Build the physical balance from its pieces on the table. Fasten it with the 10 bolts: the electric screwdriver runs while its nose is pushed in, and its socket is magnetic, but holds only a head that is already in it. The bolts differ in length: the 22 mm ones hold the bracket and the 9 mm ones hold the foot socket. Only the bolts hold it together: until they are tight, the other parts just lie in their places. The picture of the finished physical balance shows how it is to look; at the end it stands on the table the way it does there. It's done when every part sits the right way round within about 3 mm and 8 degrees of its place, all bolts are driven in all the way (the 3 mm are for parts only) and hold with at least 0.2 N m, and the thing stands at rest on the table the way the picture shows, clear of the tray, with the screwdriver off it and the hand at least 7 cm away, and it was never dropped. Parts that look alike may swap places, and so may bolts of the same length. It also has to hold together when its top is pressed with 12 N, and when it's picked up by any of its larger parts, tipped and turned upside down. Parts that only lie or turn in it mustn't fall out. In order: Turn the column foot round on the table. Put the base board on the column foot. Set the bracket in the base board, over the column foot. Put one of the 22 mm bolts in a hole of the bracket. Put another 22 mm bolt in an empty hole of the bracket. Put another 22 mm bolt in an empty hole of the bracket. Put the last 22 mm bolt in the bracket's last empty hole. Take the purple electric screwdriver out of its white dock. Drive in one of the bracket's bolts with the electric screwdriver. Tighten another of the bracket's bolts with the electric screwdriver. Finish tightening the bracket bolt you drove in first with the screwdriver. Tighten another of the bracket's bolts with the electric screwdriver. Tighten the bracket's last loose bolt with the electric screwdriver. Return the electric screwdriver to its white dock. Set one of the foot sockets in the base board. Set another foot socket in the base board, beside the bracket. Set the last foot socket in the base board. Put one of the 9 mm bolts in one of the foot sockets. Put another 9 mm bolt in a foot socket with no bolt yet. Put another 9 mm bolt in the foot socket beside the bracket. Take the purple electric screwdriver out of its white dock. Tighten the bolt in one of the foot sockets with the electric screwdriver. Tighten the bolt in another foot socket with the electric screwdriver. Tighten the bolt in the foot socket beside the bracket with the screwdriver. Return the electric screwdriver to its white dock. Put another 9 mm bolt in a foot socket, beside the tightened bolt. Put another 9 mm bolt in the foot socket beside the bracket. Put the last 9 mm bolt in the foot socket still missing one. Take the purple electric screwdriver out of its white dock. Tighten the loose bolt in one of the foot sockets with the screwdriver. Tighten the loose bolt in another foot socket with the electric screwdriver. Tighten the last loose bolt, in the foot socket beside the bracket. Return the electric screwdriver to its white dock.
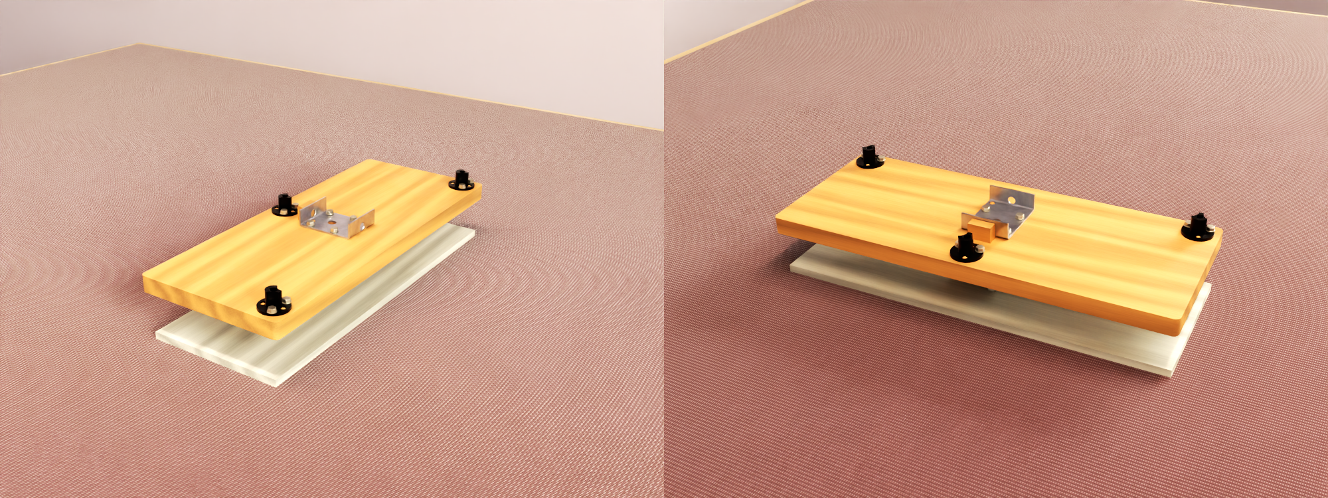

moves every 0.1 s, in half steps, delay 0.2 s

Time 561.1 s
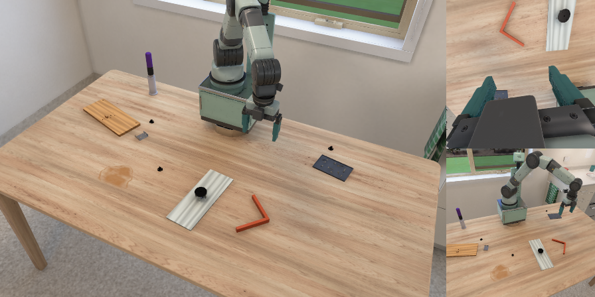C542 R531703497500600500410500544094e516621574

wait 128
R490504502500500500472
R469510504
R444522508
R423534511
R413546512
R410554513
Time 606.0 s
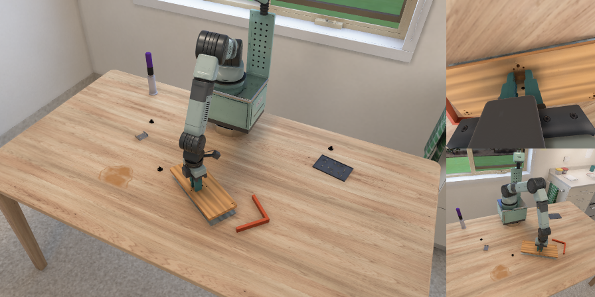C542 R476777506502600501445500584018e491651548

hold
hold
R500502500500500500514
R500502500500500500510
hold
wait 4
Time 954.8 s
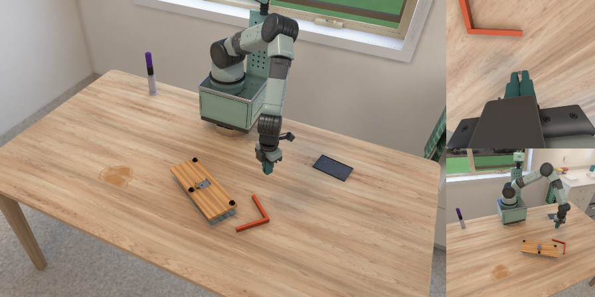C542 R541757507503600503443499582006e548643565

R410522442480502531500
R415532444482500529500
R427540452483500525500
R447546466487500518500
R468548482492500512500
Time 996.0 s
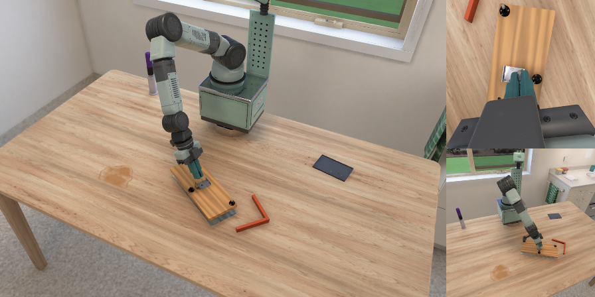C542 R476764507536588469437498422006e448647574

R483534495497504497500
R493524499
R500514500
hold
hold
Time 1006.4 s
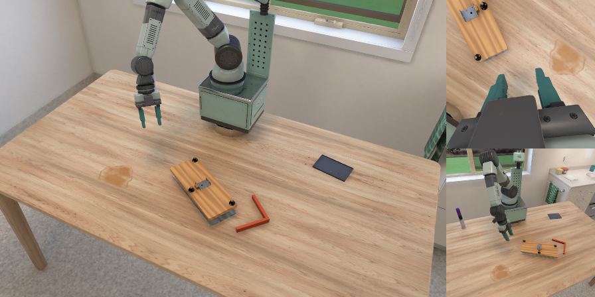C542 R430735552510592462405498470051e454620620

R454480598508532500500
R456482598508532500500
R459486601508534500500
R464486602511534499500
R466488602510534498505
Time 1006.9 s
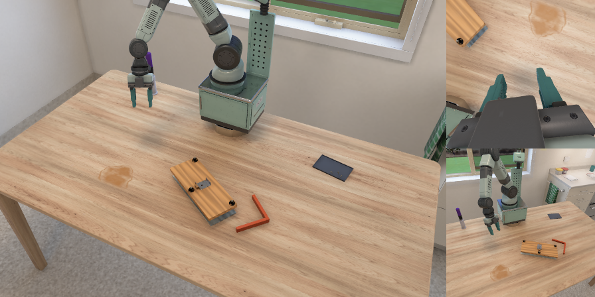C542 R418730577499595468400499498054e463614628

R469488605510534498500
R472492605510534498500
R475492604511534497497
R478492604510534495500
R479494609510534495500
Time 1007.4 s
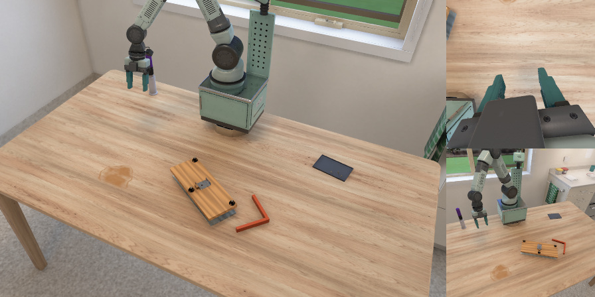C542 R409727604492597477404499529059e469611632

R482496608508534497500
R486498607507532495500
R491498608508532494500
R494500608508532494500
R496500608507532493500
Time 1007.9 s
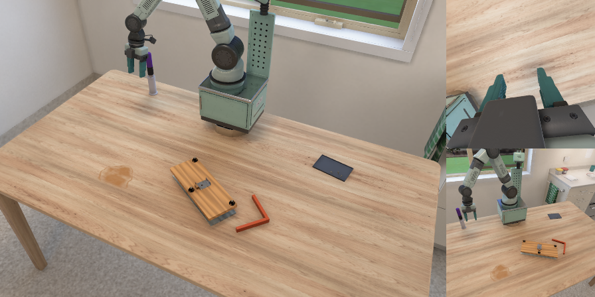C542 R404725632490599487418499557056e469612637

R501500609505532494500
R502502610505530494500
R505504607505530494500
R508504607507530493500
R512506606505530494500
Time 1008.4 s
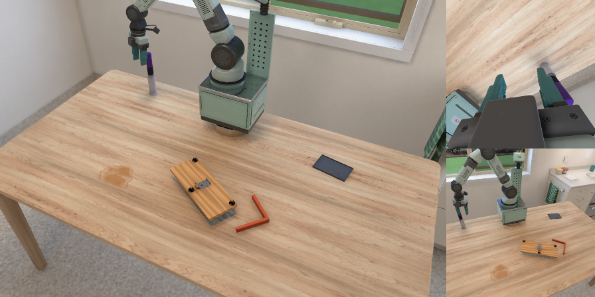C542 R403725661494600495437500578056e466614643

R514510600504526493500
R515512587503522494500
R511514562501516496500
R509510538501510499500
R503504514
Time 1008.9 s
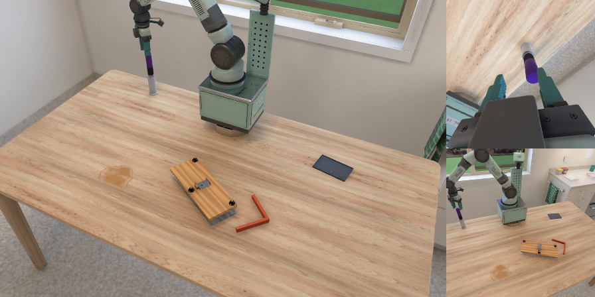C542 R406727687499600499458500591056e461619652

hold
hold
hold
R500500500
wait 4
R500512500
R500532500
R500552500
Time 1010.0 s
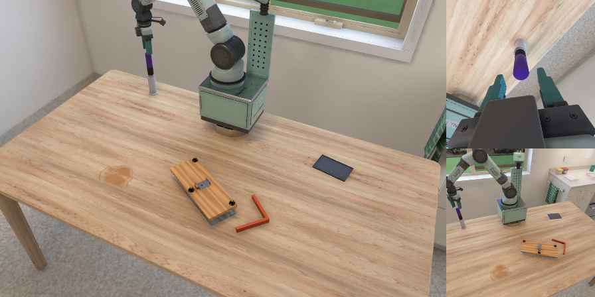C542 R407728692500600500462500592056e460620654

R500564500
R500572500
R500570500
R500560500
R500546500
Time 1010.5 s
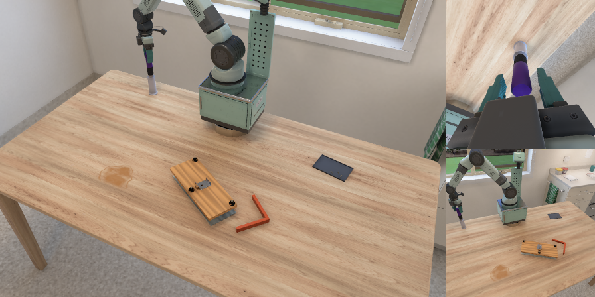C542 R407742692500600500462500592056e454626657

R500528500
hold
hold
R500500500500500500460
R500500500500500500460
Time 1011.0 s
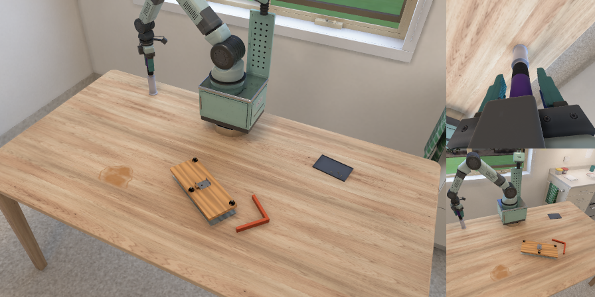C542 R407752692500600500462500592056e449631660

R500500500500500500460
R500500500500500500462
hold
hold
hold
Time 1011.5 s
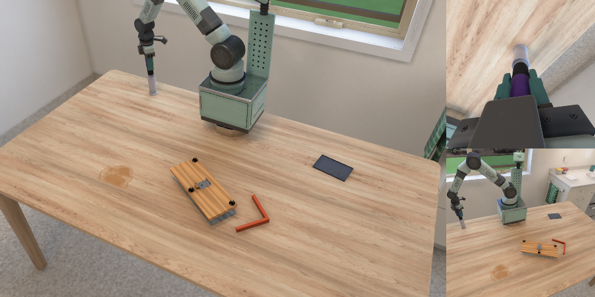C542 R407752691500600499462500592030e449631661

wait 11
R500488500
R500470500
R500442500
R499414499
R497396500
R497390500
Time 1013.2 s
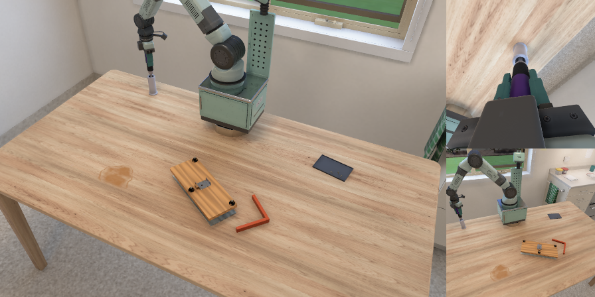C542 R407744692500600500462500592030e452628659

R494406483
R484418453
R474438425500498500500
R472454409500496500500
R474468401
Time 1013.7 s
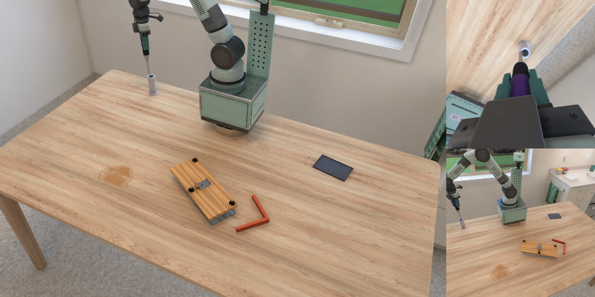C542 R405720685500600500461500592030e462618650

R480476398500498500500
R482480392500496500500
R487484396
R491484394500496500500
R498486393
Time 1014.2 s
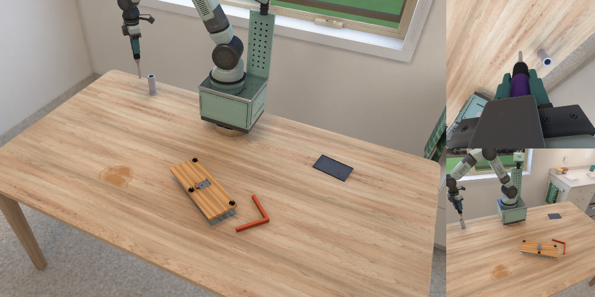C542 R399713659500600500459500591030e466613638

R504488392500496500500
R506490392
R512490398497498500500
R518490397497496500500
R525492396
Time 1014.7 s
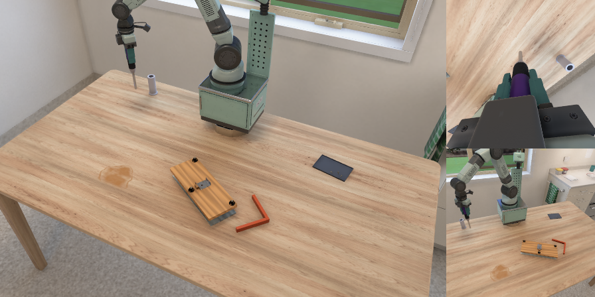C542 R400710631500600501456499590030e470611628

R529494400500496500500
R535498396
R539500403500496500500
R544500405
R548500406500496500500
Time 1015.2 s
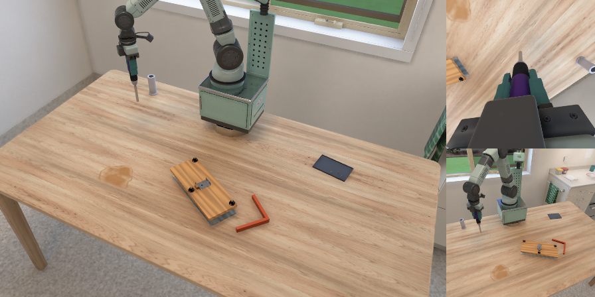C542 R407709604500600500454500589030e475609621

R554500408
R560502411499496499500
R565506414
R567508421500496500500
R571508422500496500500
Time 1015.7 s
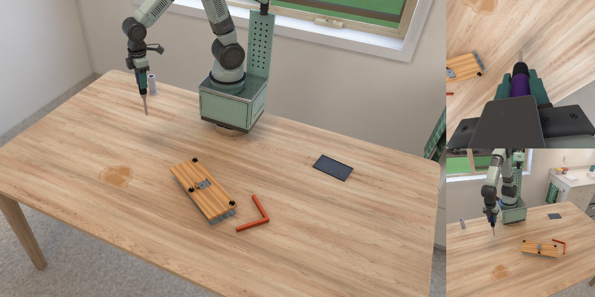C542 R421710580500600500451500587030e480608616

R573510426500496500500
R579514431
R582516437500496500500e509500487
R586520441499496499500
R588524445499496499500
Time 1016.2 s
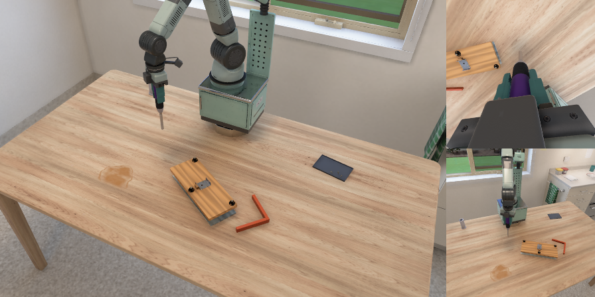C542 R441713561499600500448499586030e485607611

R590530452
R591538456500496500500
R581548468500496500500
R570558474
R546556485
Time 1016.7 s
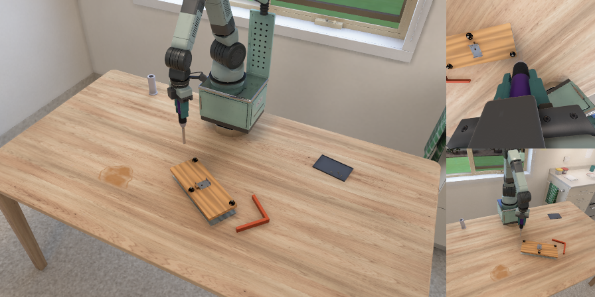C542 R464722548500600500445500584030e487608605

R522548493
R507534498
R500522500500498500500
R500510500
hold
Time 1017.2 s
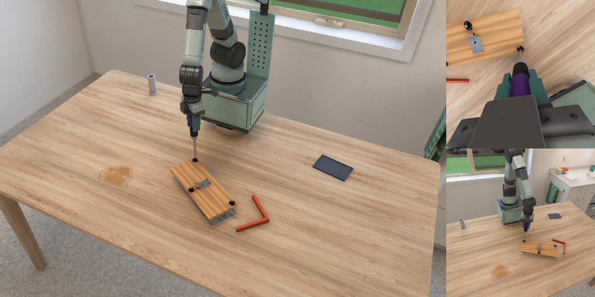C542 R473734545500600500445500583030e484612595

hold
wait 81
R497500500
R496500499
hold
R500500500
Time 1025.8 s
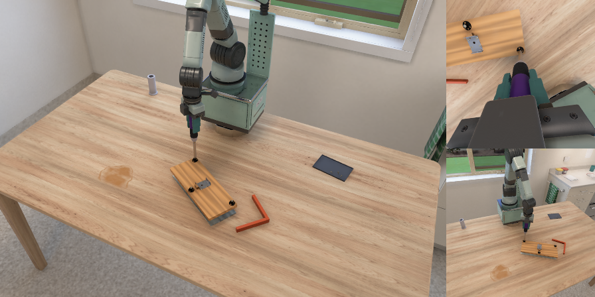C542 R472736545500600500444500583030e483612594

R500502500
R500506500
R500506500
R500506500
R500508500
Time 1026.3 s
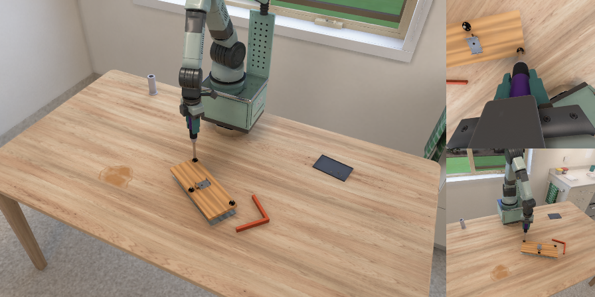C542 R472737545500600500444500583030e483613593

R500508500
hold
hold
R499500501
R499498501
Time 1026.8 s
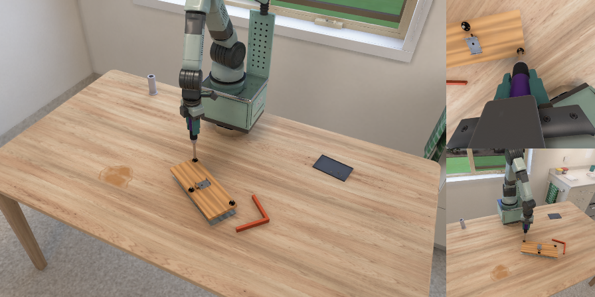C542 R472738545500600500444500583030e482613592

hold
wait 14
R501500501
R501496501
R499492501
R499486499
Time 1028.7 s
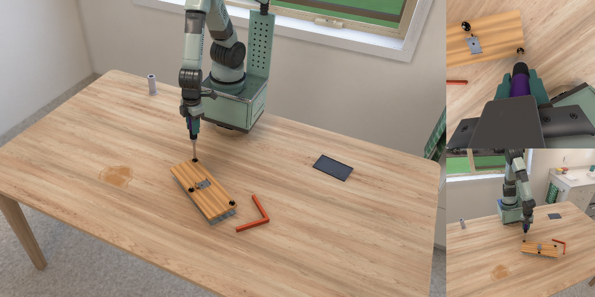C542 R472737545500600500444500583030e483613593

R500484500
R500484500
R500488500
R500490503
R500494508
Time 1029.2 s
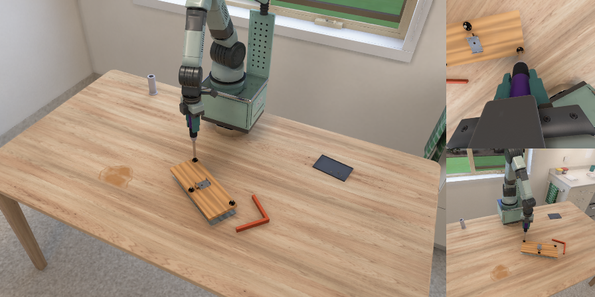C542 R472734545500600500444500583030e484612595

R499498513
R499504513
R499510507
R500516503
R500514500
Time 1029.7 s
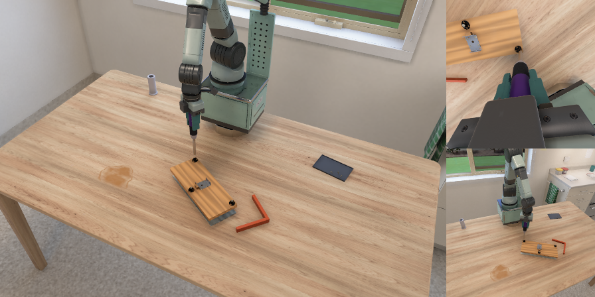C542 R472734547500600500444500583030e484611597

R500512500
R500506500
hold
hold
hold
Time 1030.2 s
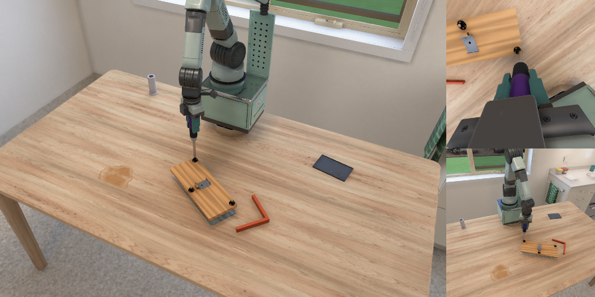C542 R472737548500600500444500583030e483613594

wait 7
R501498499
R500500497
R500502497
R500502500
R500502500
R500504500
R500506500
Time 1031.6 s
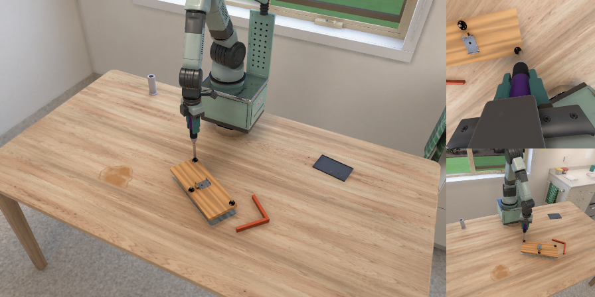C542 R472738547500600500444500583030e483613593

R500506500
hold
R500498500
hold
hold
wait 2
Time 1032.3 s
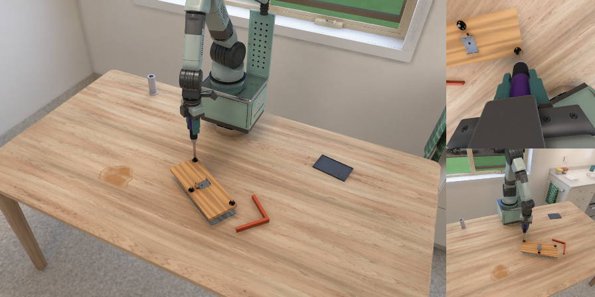C542 R472739547500600500444500583030e482613593

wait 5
R500498500
R500496500
hold
hold
R500500503
hold
R500502500
hold
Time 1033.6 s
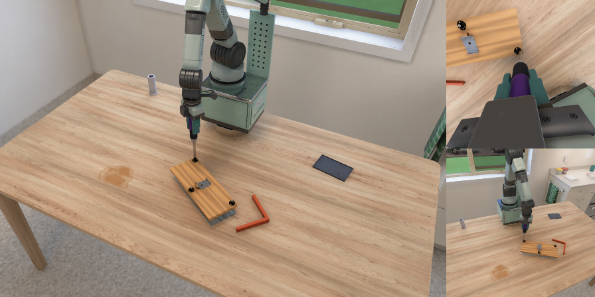C542 R472739547500600500444500583030e483613593

R500502500
R500498500
hold
hold
hold
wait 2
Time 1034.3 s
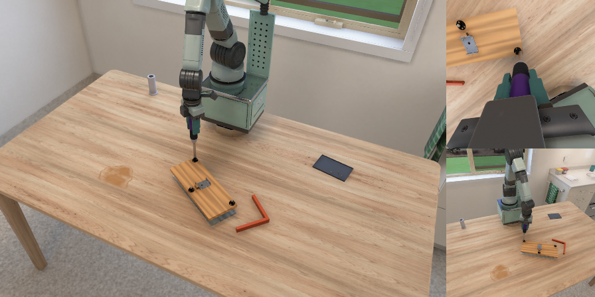C542 R472739547500600500444500583030e482613593

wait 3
R500500500
R500504500
R500510500
R500512500
hold
R500508500
R500510500
hold
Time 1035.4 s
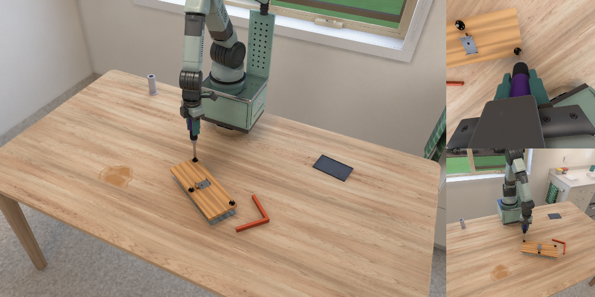C542 R472740547500600500444500583030e482614592

hold
R501506501
hold
hold
R500508500
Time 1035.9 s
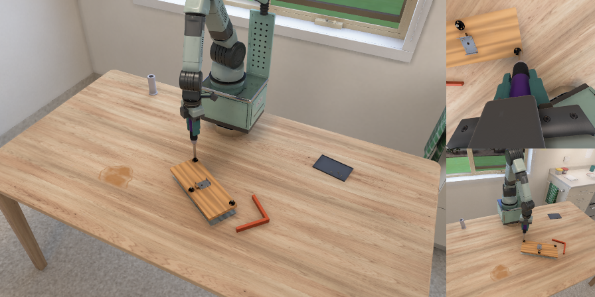C542 R472740547500600500444500583030e482614592

hold
hold
hold
hold
hold
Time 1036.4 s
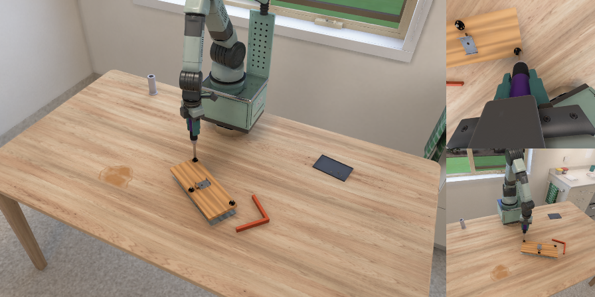C542 R472740547500600500444500583030e482614591

R500508500
hold
hold
hold
hold
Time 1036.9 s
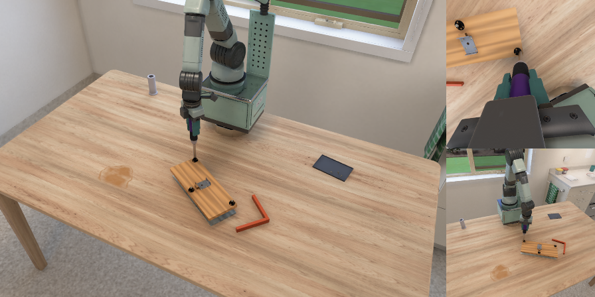C542 R472741547500600500444500583030e482614591

hold
hold
R500508500
hold
hold
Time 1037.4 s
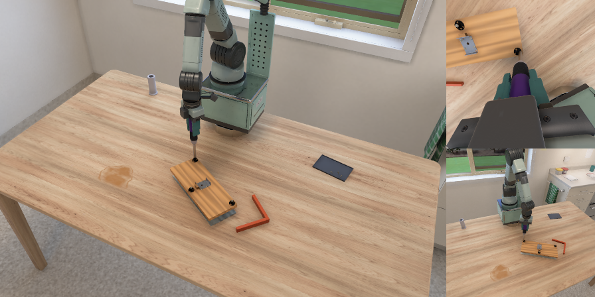C542 R472741547500600500444500583030e482614591

hold
hold
hold
hold
R501508501
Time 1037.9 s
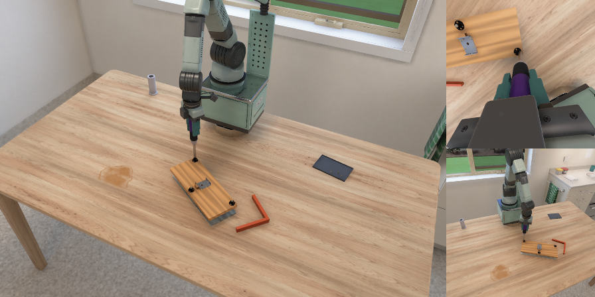C542 R472741547500600500444500583030e482614591

hold
hold
hold
hold
hold
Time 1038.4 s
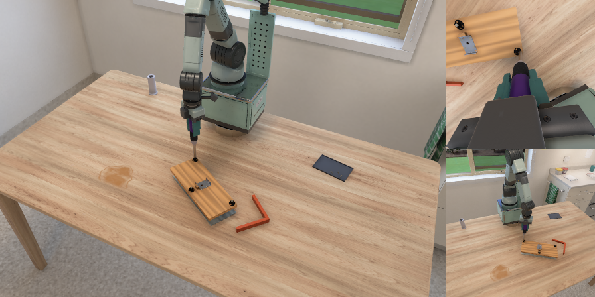C542 R472741547500600500443500582030e482614591

hold
hold
hold
Re543500474
hold
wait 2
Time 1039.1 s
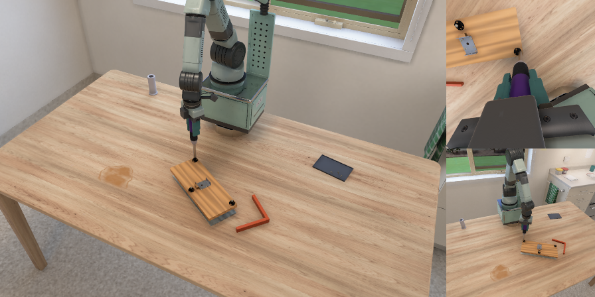C542 R472741547500600500444500583030e484614590

hold
R500506500
R500502500
R497500503499500499500
R492500506497500494500
